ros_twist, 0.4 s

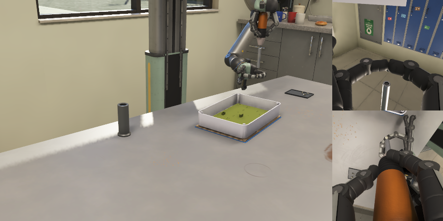R 405 93 319, -4 0 -100, -87 -50 3, 30, tips 0 -20 144, 23 8 147, 0 27 146, -23 8 147. L 404 87 128, 87 -49 0, 49 87 -1, 0, tips 0 9 129, 23 -78 145, 0 -6 131, -23 -86 142. Base. Camera 1288 -1117 514, -73 58 -35, 62 78 1

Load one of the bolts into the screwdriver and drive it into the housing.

right_twist: {linear: {x: 0.006, y: -0.004, z: -0.042}, angular: {x: 0.01, y: 0.02, z: 0.00}}
right_gripper: {position: 0.015}
right_thumb: {thumb_x: 0.000, thumb_y: 0.000, thumb_z: 0.000}
right_index: {index_x: 0.000, index_y: 0.000, index_z: 0.000}
right_middle: {middle_x: 0.000, middle_y: 0.000, middle_z: 0.000}
right_ring: {ring_x: 0.000, ring_y: 0.000, ring_z: 0.000}
left_twist: {linear: {x: 0.000, y: 0.000, z: 0.000}, angular: {x: 0.00, y: -0.01, z: 0.00}}
left_gripper: {position: 0.000}
left_thumb: {thumb_x: 0.000, thumb_y: 0.000, thumb_z: 0.000}
left_index: {index_x: 0.000, index_y: 0.000, index_z: 0.000}
left_middle: {middle_x: 0.000, middle_y: 0.000, middle_z: 0.000}
left_ring: {ring_x: 0.000, ring_y: 0.000, ring_z: 0.000}
cmd_vel: {linear: {x: 0.000, y: 0.000}, angular: {z: 0.000}}
